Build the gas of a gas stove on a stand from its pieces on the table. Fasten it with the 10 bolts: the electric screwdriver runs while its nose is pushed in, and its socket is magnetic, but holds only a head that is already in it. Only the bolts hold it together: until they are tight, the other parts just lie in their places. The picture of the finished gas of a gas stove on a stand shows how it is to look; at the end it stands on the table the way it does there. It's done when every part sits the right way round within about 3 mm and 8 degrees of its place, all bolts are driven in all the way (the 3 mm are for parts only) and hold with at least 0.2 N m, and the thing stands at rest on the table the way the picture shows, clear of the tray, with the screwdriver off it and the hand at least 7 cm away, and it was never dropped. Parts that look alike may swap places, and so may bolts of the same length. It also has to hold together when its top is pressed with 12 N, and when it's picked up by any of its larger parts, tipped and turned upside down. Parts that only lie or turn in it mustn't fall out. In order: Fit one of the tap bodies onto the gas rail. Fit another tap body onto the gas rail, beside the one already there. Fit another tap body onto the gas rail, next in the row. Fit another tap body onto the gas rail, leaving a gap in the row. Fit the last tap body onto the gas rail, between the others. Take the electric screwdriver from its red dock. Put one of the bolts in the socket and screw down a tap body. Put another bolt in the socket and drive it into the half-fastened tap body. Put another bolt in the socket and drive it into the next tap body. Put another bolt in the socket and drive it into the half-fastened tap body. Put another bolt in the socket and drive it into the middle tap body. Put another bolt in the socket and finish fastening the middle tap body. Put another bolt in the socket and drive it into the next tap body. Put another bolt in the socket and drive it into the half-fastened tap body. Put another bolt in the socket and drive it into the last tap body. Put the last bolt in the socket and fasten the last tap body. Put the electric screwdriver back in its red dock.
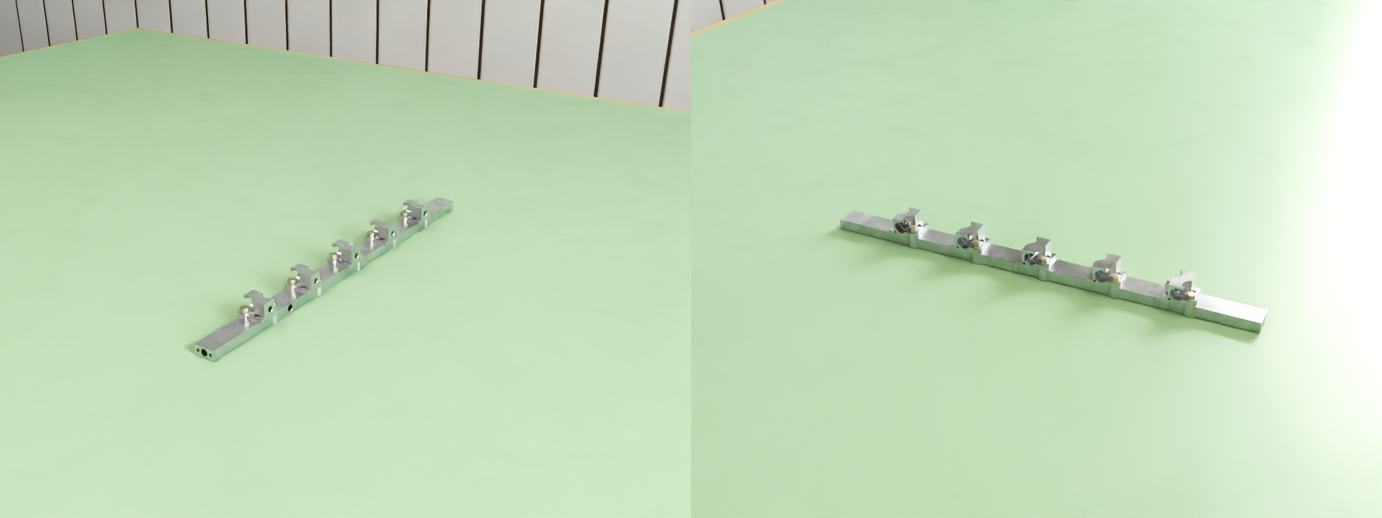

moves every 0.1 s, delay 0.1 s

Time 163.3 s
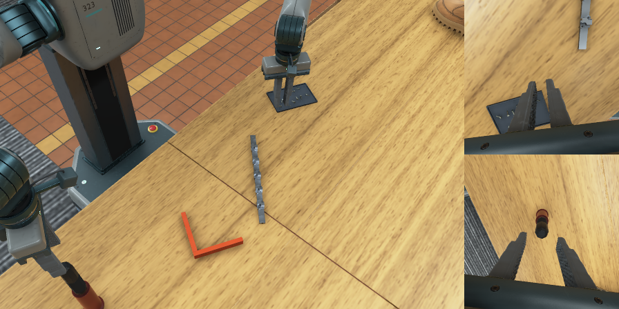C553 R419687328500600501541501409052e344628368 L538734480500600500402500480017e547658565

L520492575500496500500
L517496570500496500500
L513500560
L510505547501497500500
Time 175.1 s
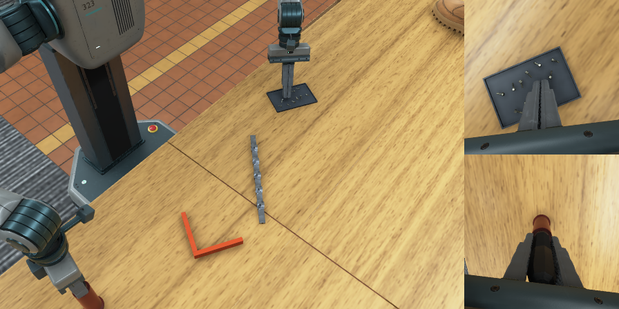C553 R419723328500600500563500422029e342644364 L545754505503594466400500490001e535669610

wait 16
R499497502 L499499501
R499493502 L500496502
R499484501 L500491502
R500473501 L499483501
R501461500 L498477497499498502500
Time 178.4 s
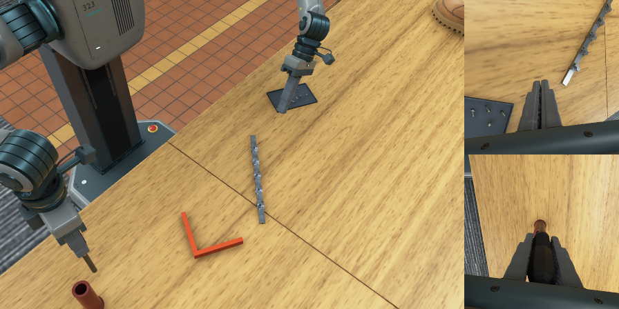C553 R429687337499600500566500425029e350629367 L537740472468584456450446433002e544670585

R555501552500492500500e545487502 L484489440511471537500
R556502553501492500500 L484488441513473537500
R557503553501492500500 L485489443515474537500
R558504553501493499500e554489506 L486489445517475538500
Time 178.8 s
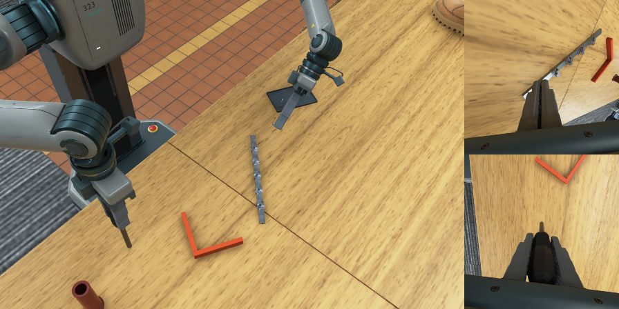C553 R446688352499600500572501430029e363624368 L533737454452573452496443418002e547674568

R559504552500493499500 L487490446519477538500
R559503552500493499500 L488489446519479537500
R557501551500492499500 L487489447519481535500
R556501550500492499500e559494516 L486489450518484531500
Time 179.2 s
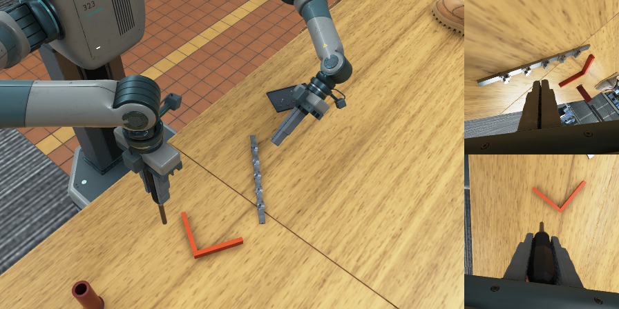C553 R464689367499600500577501436029e379621370 L529734437437560450536466413002e546678550

R556501550500492500500 L485489457515487526500
R557501551500493500500 L486490467511491519500
R558501552500493500500 L488492478507494512500
R558502553500493499500e563501528 L492495488
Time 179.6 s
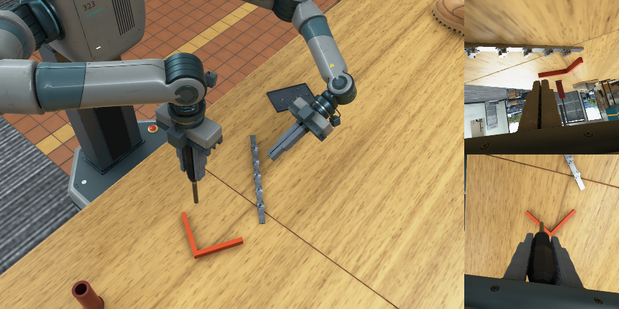C553 R481690382498600500582501443029e397619375 L525732423428548449555495417002e543682535

R557502552500492499500 L495497494
R556503552500492499500
R556502552500492499500
R555502550500493499500
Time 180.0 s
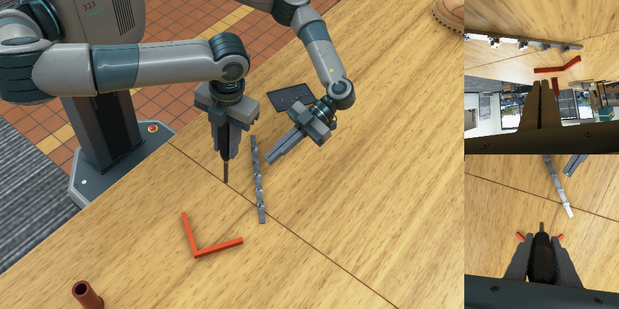C553 R499691398498600500586501449029e415619384 L524731419427545449558500418002e542683532

R550502546500493499500e554509540
R542503538
R531502528500496499500
R520500517
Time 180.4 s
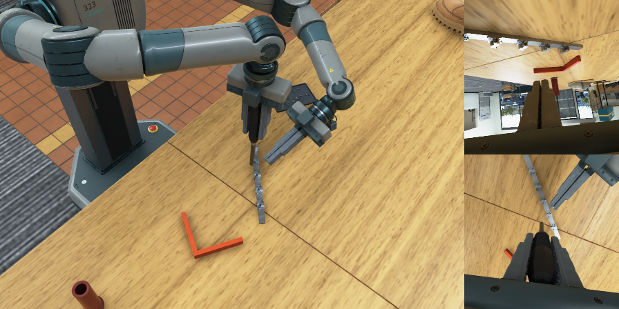C553 R515692412498600500590501455029e432621396 L524731419427545449558500418002e542683532

R510499509
hold
hold
hold
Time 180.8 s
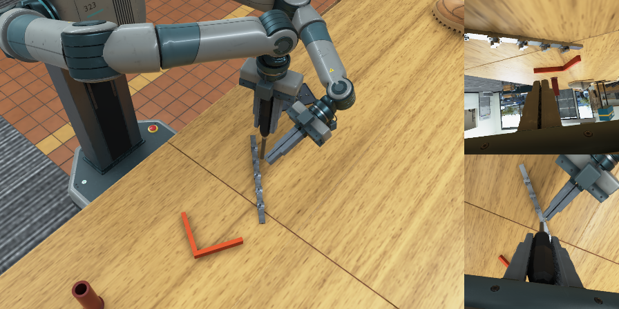C553 R520693417499600500590501457029e437622400 L524731419427545449558500418002e542683532

hold
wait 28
L497498500
L493497498
L490495497
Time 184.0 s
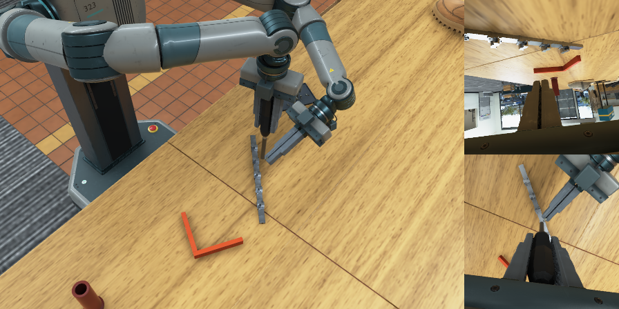C553 R520693417499600500590501457029e437623400 L524731419427545449558500418002e542683532

L491493497
L493493498
L495494499
L497496500
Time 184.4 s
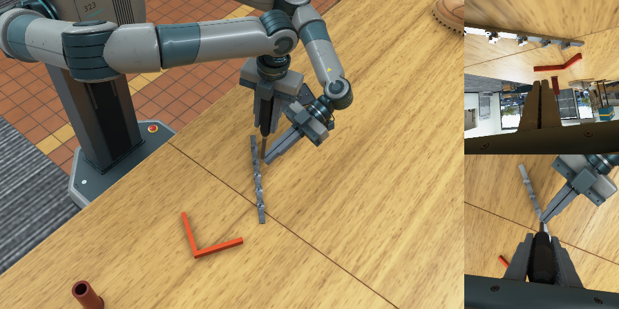C553 R520693417499600500590501457029e437623400 L522729418427545449558500418002e542682532

L498497500
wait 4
R498499500
R498500501
R497501501
R497501502
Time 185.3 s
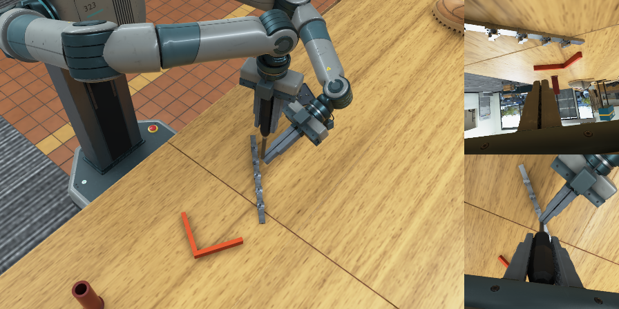C553 R520693417499600500590501457029e437622400 L521729418427545449558500418002e542682532

R498500501
R500500500
hold
R499500502
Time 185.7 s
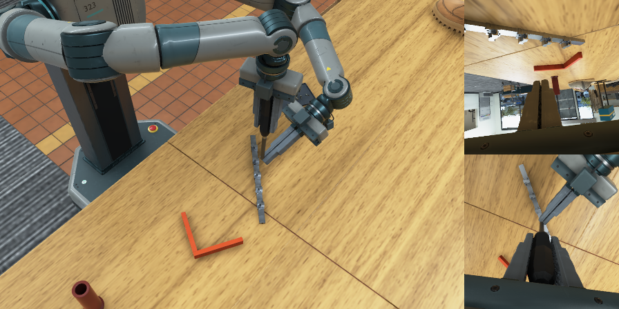C553 R520693417499600500590501457029e437622400 L521729418427546449558500418002e542682532

R499500502
R500499501
hold
R500500501
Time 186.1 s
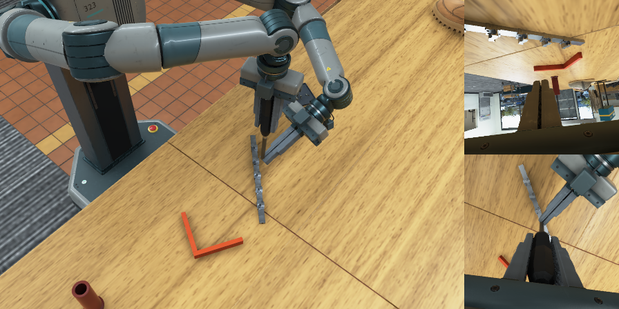C553 R521693417499600500590501457029e437623401 L521729418427546449558500418002e542682532

R499499501500504500500
R498499500500512500500
R498499500500519500500
R498499500500524499500
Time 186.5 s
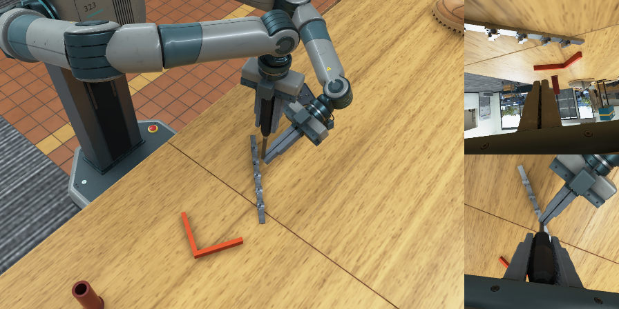C553 R521693417499600500589501454029e437623401 L521729418427545449558500418002e542682532

R498499501500526500500
R498500501499527500500
R498500501499527500500
R497499500500527500500
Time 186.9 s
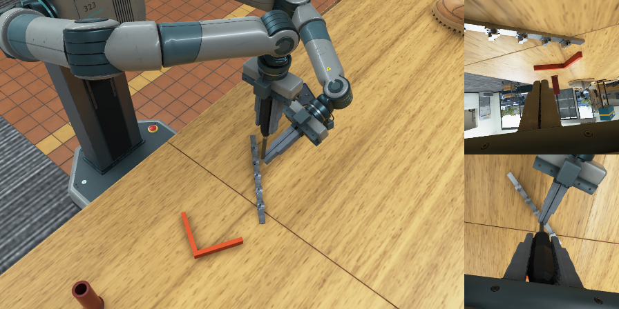C553 R521693417499600500574501433029e437622402 L521729418427545449558500418001e542682532

R497499499500528500500
R498499499500528500500
R499500499500528500500
R499500500500527500500
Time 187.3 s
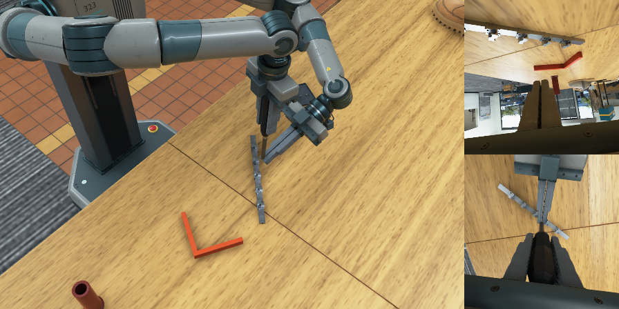C553 R521694417499600500552501414029e437620402 L521729418427545449558500418001e542682532

R499500501499527500500
R498499502499527500500
R498499502499527500500
R498500501500527500500
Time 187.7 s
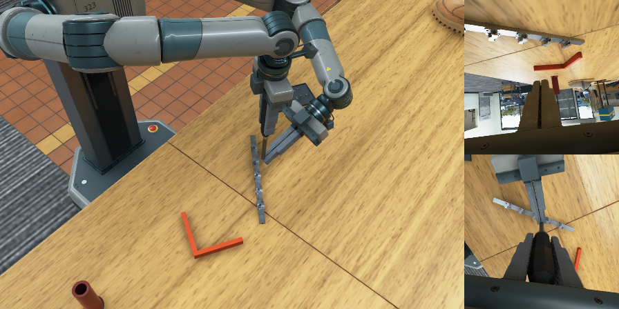C553 R521694417499600500525501403029e437619403 L521729418427545449558500418002e542682532

R498500500500523500500
hold
R498500500500508500500
hold
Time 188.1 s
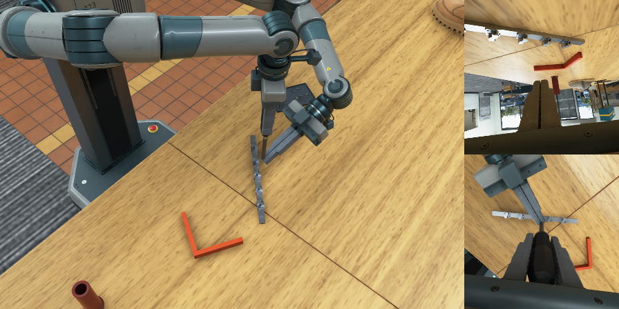C553 R521694418499600500500500400029e437618404 L521729418427546449558500418000e542682532

hold
hold
hold
Re506544479
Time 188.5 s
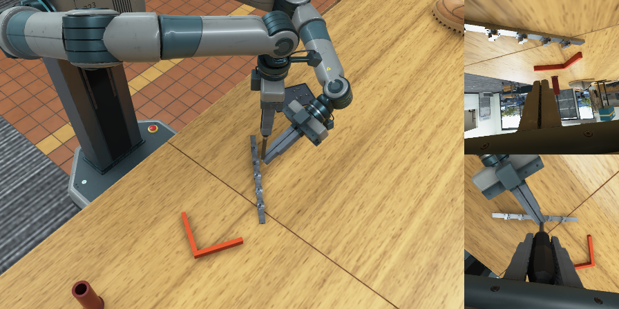C553 R521694417499600500497500400029e437618404 L521729418427546449558500418002e542682532

hold
hold
hold
hold
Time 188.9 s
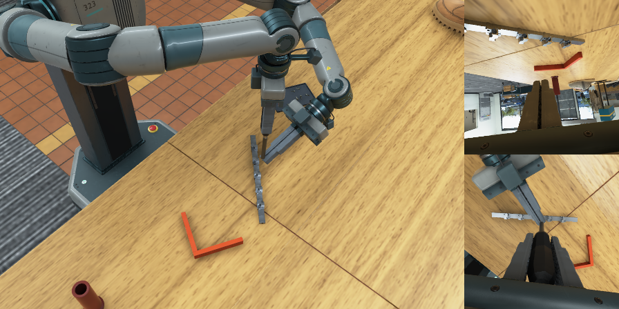C553 R521694418499600499498499400029e438626400 L521729418427546449558500418002e542681532

L499497501500500500514
L499498501500500500509
hold
hold
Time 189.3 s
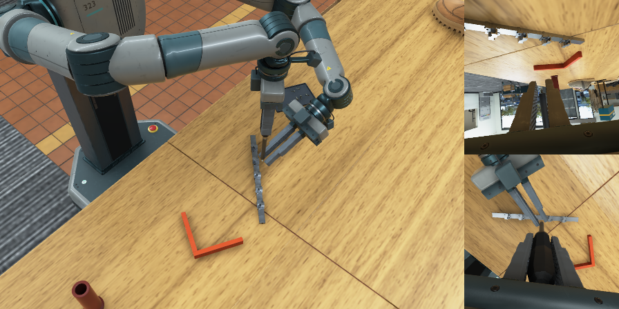C553 R521694417499600500498500400029e438628398 L521728418427545449558500418011e542681532

hold
L500499501
L502498502
L503500505
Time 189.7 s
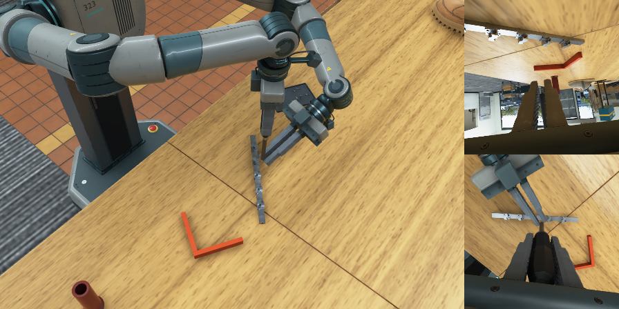C553 R521694417499600500498500400029e438628398 L521729418427545449558501418011e542681532

L502504507500501499503
R498500498 L499512509501503497500
R498503494 L494520509502505496486
R497509485 L489528508503506495500
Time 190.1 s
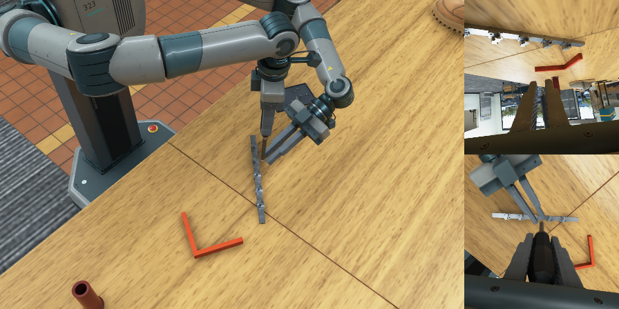C553 R521694417499600500498500400029e438628398 L522730420427546449557500418014e542682532

R495517476 L485534507504506495500
R494526466 L485534505503505496500
R494534458 L488529504502503497500
R495538456 L491522503501502498500
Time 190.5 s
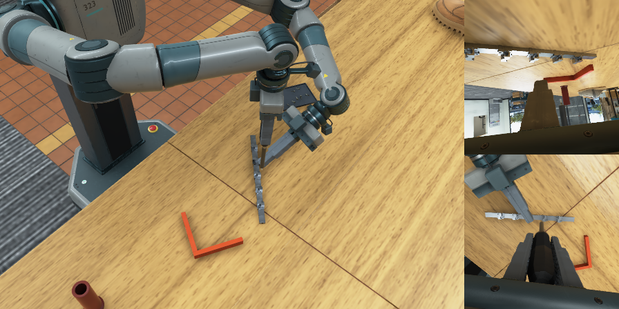C553 R520699412499600500497500400029e437631395 L519739422426551455552500415000e541684530

R495537458499500499500 L495514502
R495534467 L497508502
R496528477
R497521487 L499501501
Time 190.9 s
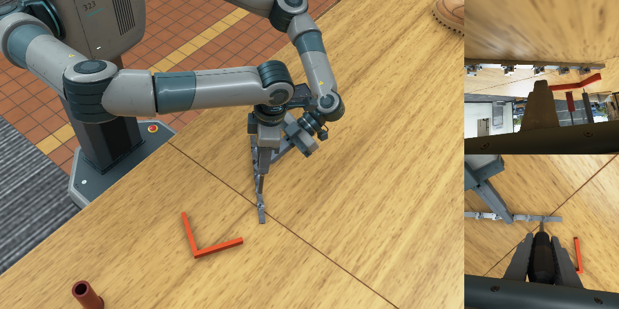C553 R519711399499600500498500400029e434639391 L517745422426553457550500414000e540686529

R498514495
R499508499
hold
hold
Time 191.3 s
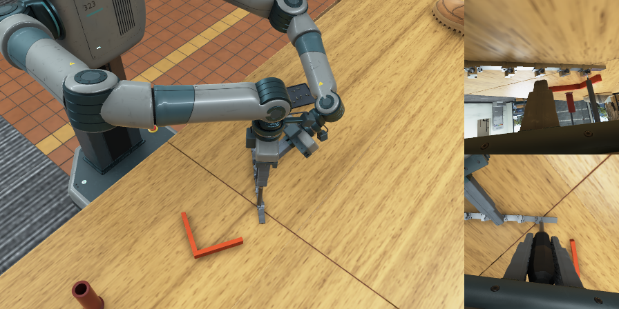C553 R519717395499600500498500400029e434642389 L517746423427553457550500414000e540687529

hold
hold
hold
hold
hold
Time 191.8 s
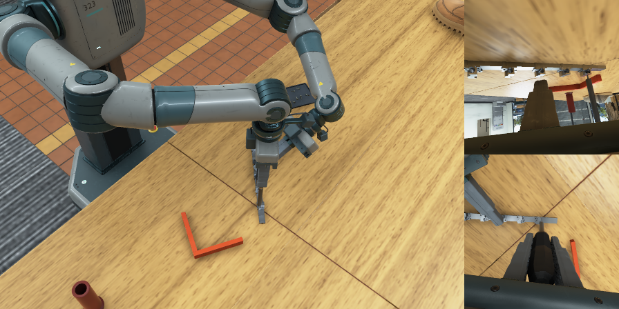C553 R519717396499600500498500400029e434643389 L517746423427553457550500414000e540687529

hold
hold
hold
hold
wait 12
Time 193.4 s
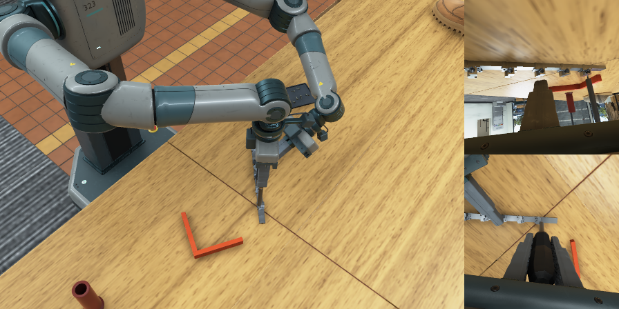C553 R519717396499600500498500400029e434643389 L517746423427553457550500414000e540687529

hold
hold
hold
hold
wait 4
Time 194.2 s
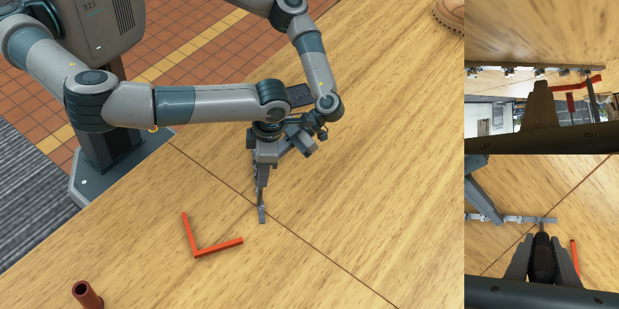C553 R519717396499600500498500400029e434643389 L517746423427553457550500414000e540687529

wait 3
R499499501
R498499502
R498500502
R498501501
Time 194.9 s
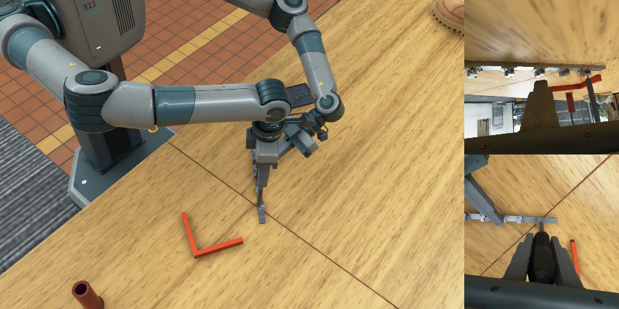C553 R519717396499600500498500400029e434643389 L517746423427553457550500414000e540687529

R498502501
R499503501
hold
hold
